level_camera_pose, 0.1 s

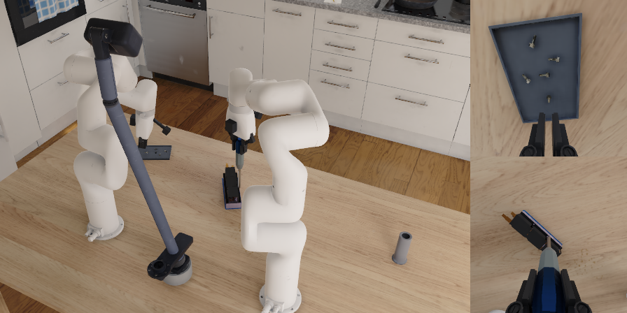R 14 1001 1413, -1 100 0, 74 1 -67, 29. L -383 1181 1690, -17 98 2, -12 0 -99, 8. Camera 1240, 0 60 80, 100 0 0
R503750603499600500574501433029 L404795673483598502488500401008

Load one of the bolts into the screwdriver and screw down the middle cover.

R503750603499600500574501433000 L404795673483598502488500401009
